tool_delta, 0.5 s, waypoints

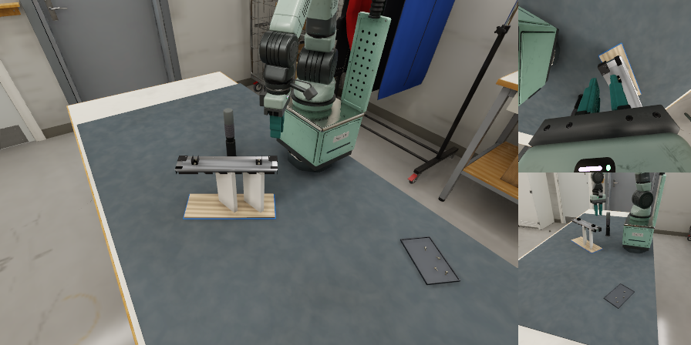R 52 426 690, 2 100 2, -29 3 -96, 22. Camera 1482, 0 65 76, 100 0 0

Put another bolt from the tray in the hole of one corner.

R590557540501500435500
